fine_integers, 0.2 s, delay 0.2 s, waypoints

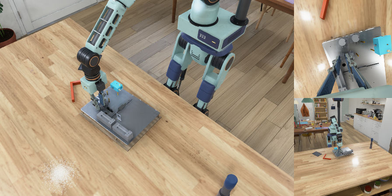R 648 -85 838, -1 0 -100, -100 -10 1, 20. Base. Camera 1019 627 1765, -45 -47 -75, -72 69 0
64779,-8463,83813,23228,-21092,-167,2035,0,0,0

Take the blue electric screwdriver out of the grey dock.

64780,-8463,84795,23225,-21105,-215,2030,-1,-66,0
